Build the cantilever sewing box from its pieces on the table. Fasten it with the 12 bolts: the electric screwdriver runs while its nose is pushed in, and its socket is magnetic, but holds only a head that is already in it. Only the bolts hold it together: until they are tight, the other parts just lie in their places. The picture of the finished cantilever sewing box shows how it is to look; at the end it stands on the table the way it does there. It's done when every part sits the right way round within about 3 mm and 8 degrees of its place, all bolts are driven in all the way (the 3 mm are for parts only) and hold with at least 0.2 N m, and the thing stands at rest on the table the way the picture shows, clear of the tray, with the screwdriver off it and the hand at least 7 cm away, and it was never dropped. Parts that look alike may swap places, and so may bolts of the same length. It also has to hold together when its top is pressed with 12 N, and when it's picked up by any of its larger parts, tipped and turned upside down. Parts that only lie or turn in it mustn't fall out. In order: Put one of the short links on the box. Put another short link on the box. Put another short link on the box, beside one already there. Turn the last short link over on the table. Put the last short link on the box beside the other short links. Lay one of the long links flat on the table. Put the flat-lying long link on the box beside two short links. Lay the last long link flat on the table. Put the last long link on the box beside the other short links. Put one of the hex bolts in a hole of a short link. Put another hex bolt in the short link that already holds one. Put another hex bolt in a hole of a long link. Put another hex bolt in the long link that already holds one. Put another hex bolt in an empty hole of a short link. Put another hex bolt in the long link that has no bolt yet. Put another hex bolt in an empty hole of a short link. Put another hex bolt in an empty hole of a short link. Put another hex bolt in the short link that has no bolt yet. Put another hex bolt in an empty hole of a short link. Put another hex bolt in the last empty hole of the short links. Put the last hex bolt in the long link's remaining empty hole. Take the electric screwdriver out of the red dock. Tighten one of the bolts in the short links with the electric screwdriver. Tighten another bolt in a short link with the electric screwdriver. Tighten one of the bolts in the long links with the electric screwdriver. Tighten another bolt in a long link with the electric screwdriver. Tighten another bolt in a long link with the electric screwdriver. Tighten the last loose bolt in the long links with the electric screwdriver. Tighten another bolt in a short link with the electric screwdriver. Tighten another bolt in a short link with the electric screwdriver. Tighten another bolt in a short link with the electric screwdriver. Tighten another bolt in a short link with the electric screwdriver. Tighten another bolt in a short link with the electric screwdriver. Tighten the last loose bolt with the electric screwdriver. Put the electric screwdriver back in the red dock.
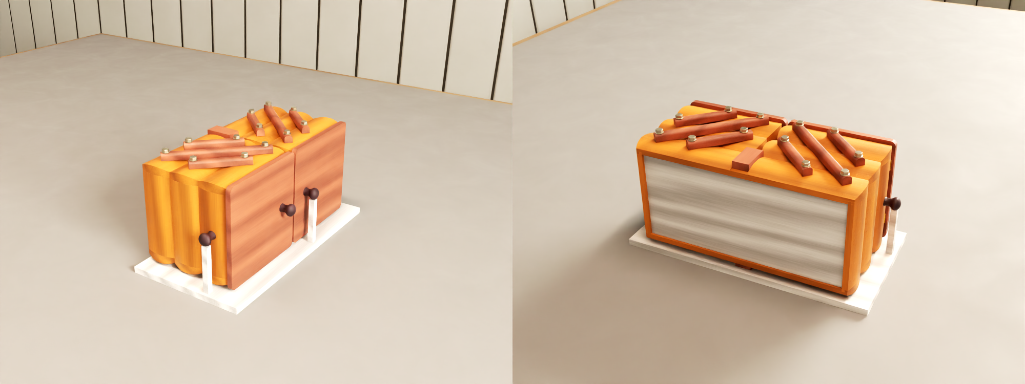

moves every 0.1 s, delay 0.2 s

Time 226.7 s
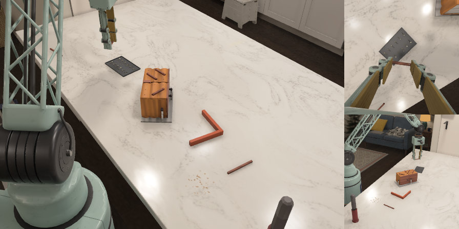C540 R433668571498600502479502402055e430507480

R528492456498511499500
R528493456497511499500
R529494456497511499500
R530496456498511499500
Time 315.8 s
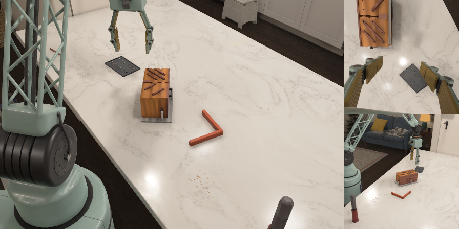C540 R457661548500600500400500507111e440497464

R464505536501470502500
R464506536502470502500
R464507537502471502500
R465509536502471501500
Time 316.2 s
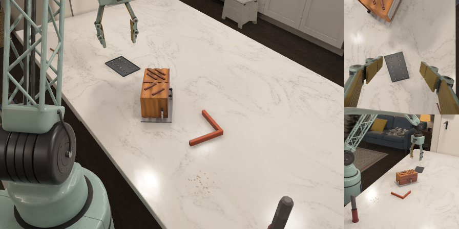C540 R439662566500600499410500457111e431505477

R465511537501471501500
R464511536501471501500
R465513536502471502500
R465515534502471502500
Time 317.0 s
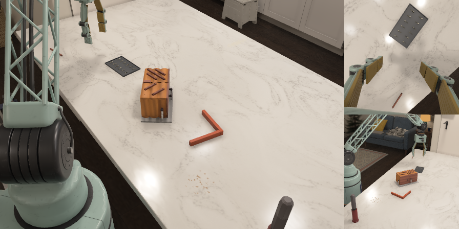C540 R410671594500600498470498404111e417523497

R467523533502473502500
R471523530503476501500
R473522526503479501500
R479518521502483501500
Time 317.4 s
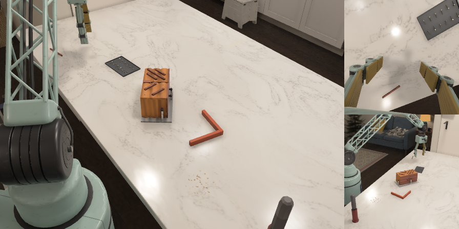C540 R394681610500600498516498401111e407540511

R484515517502487501500
R490510511502491501500
R495506506502495501500
R499503503
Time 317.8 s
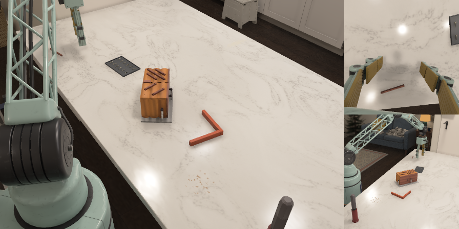C540 R385688618500600498539499408111e402549517

hold
hold
R500500500
hold
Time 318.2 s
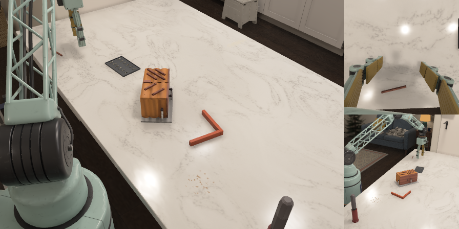C540 R384689619500600499542500409111e402549517

hold
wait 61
R499500500500499500500
R497501499
R492502497500497500500
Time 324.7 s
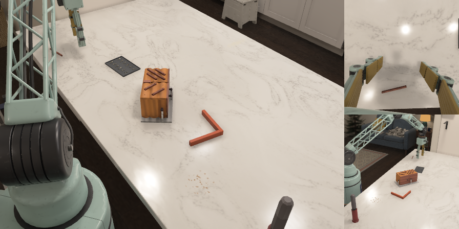C540 R384689619499600500542500409111e402549517

R486502495500495500500
R480503492500493500500
R474504490500490500500
R469505488500488500500
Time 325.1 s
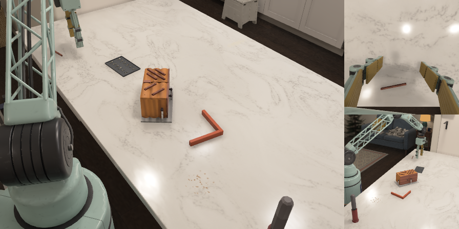C540 R380690617499600500547500412111e400549516

R467505487500487500500
R467506487500488500500
R468505488500489500500
R472505489500490501500
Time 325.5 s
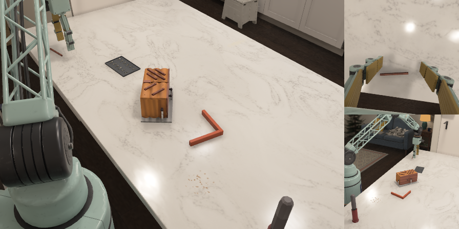C540 R365692611500600500563500423111e391547513

R478504491500491501500
R485503493499494501500
R490502496499496501500
R495501498
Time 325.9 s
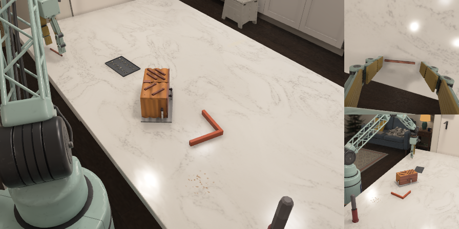C540 R355694607500600500573500431111e385547511

hold
R500500500500500500500
hold
R500500500
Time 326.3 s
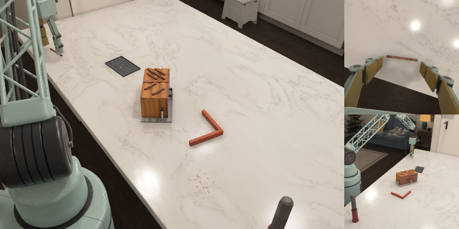C540 R353694607499600500574500433111e384547511

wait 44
R500501500
R499502500
R499505500
R500507500
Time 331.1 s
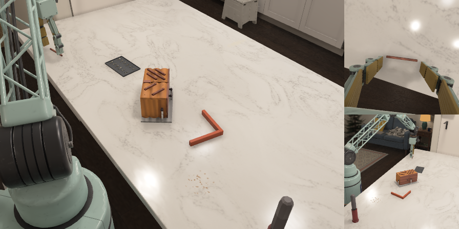C540 R354694607499600500574500433111e384547511

R500508500
R500508500
R499507500
R500505500
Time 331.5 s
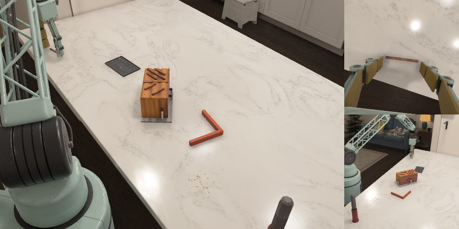C540 R353697607499600500574500433111e384549512

R500503500
hold
R500501500
R500500500500500500485
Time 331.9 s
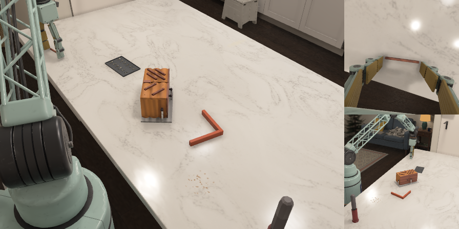C540 R353700607499600500574500433111e384550513

hold
hold
hold
hold
hold
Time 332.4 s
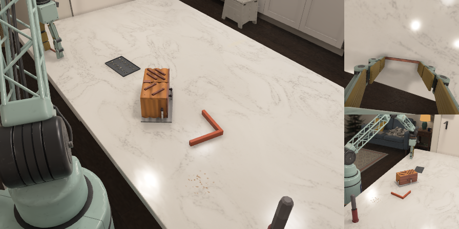C540 R353699607499600500574500433098e384550513

R500500500500500500495
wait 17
R500498500
R500497500499500501500
R501495500498502504500
R502496501496504507500
R503496501493506511500
R503498502490508514500
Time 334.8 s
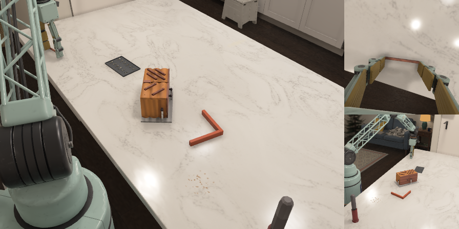C540 R353698607498600499573501432098e385550513

R502499502489510517500
R502500502488511518500
R503500502489511519500
R504500502489510519500
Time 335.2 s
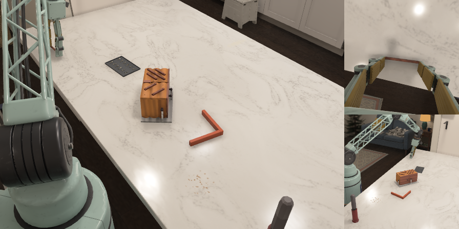C540 R355697608478597487563504422098e396557520

R504500502489510519500
R503500503488511519500
R503500502488511519500
R503500502489510519500
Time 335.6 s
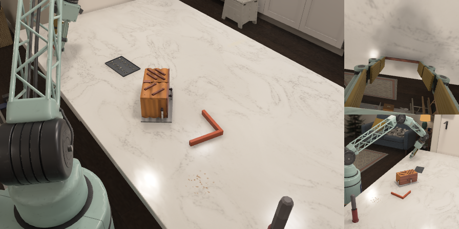C540 R356696609456587479551505414098e406563525

R503500502490510518500
R503502502491509515500
R502503501494506511500
R502505501496503507500
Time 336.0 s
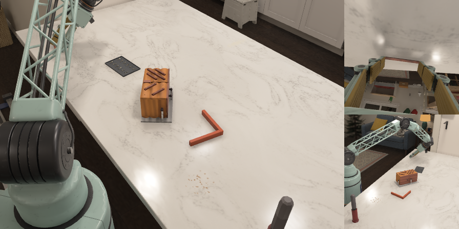C540 R357696610434571475537502407098e418574531

R500505500498502504500
R500504500
R500502500
hold
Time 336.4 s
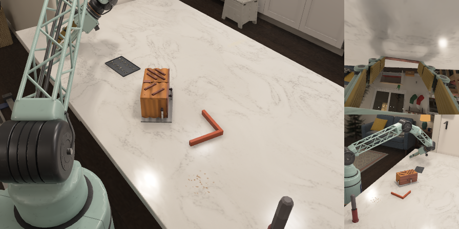C540 R358698610425561475531499405098e423580534

hold
R500501500500500499514
R500501500500500500512
R500500500
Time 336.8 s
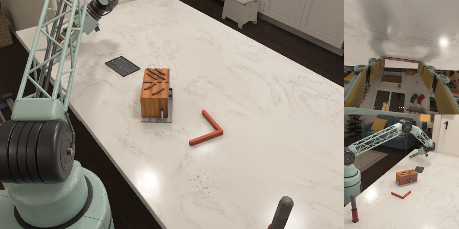C540 R358698610425561475531499405098e423580534

hold
hold
hold
R500499500
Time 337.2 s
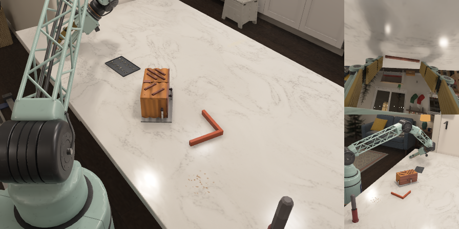C540 R358699610425561475531499405110e423580534

R500498500
R501496500
R502494500
R502493501
R502493501
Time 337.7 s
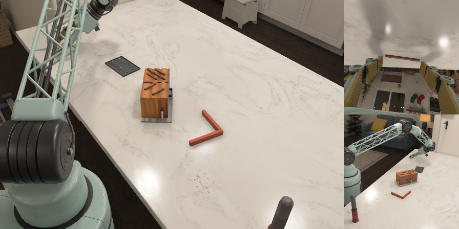C540 R358698610425561475531499405110e423580534

R501494500
R501495500
hold
hold
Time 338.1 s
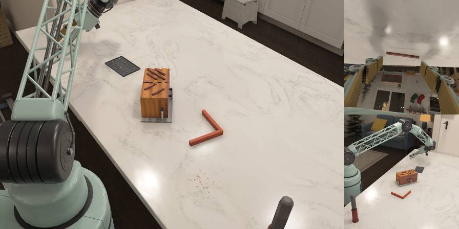C540 R359695610425561475531499405110e423578533

hold
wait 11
R500499500500500499500
R500498500501500498500
R500496500502500496500
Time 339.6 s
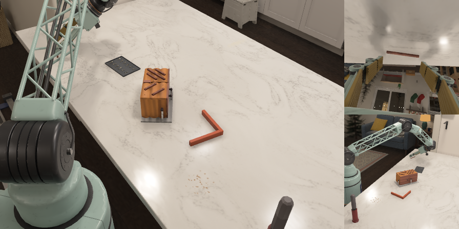C540 R359694611425561475531499405110e423578533

R500494500503500492500
R499492499504500488500
R498491499505500483500
R497491499506499480500
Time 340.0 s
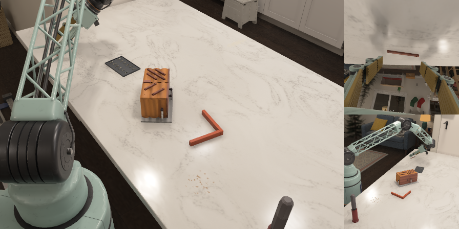C540 R359692611429567477531500405110e420570530

R497493499507499477500
R497496499508500475500
R497499499509500474500
R497503499509500474500
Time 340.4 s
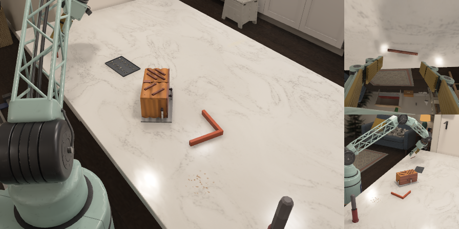C540 R358689610450585483531500405110e408556522

R497507499508500475500
R497509499507500477500
R498509500506499481500
R498508500505499485500
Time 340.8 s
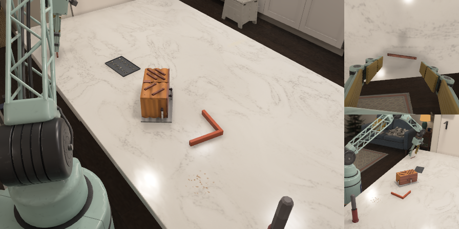C540 R357691609476597493530500405110e397549516

R499506500503500490500
R499504500502500494500
hold
R499500500501500498500
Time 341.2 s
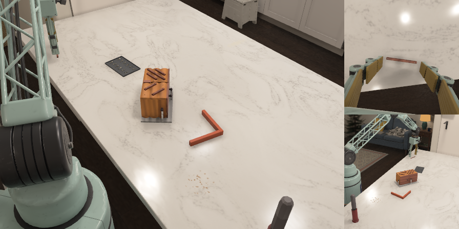C540 R356694609497600499531500405110e386549513

hold
hold
hold
hold
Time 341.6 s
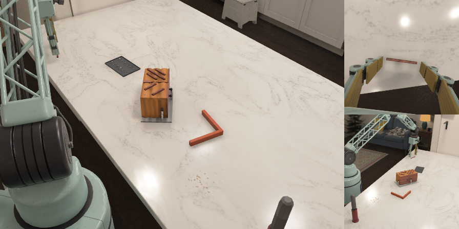C540 R356694609499600500531500405110e385549513

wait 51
R501501500
R501503500500500500496
R501506500
R501508501500500500495
R501508501
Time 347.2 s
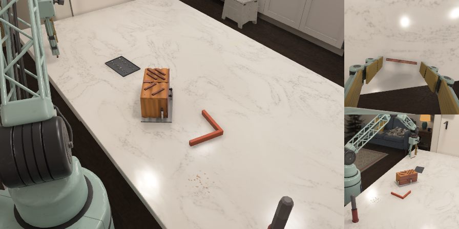C540 R356695609499600500531500405110e385549513

R500508501
R500507500
R500506500
hold
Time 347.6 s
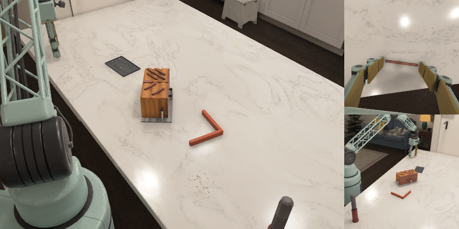C540 R356699610499600500531500405105e385551514

R500502500
hold
R500501500500500500490
hold
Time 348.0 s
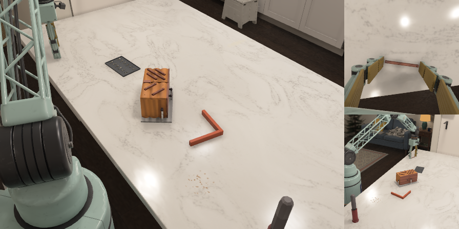C540 R356700610499600500531500405105e385552515

hold
hold
hold
R500501500500500500495
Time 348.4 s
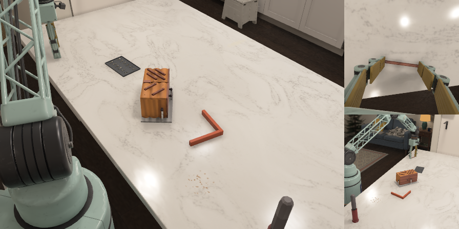C540 R356700610499600500531500405098e385552515

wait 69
R500499500
R500497500
R502493498500502500500
R505489495500505500500
R510485491500509500500
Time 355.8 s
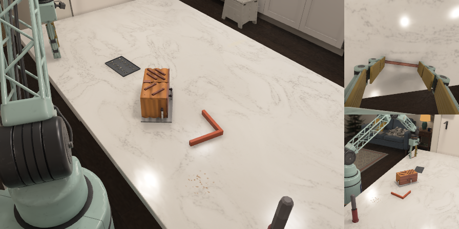C540 R356699610499600500531500405098e385552514

R514481487500514500500
R521478482499520500500
R526476477499526500500
R531477473499530500500
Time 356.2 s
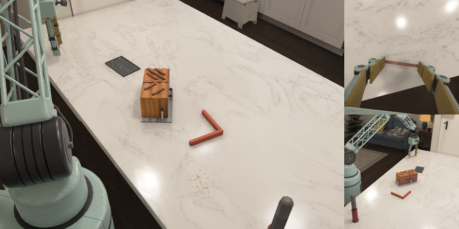C540 R361692605499600501514501401098e388545511

R533478470498532500500
R535480468498533500500
R536481467498535499500
R536482467497535499500
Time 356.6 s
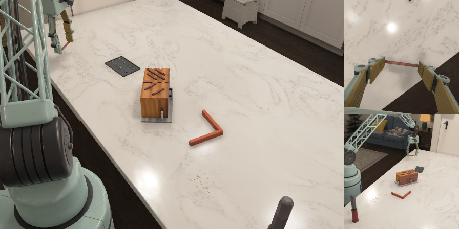C540 R375683594498600502469501405098e396530501

R536483468497535499500
R537484468497535499500
R537485468498535499500
R537487468498535499500
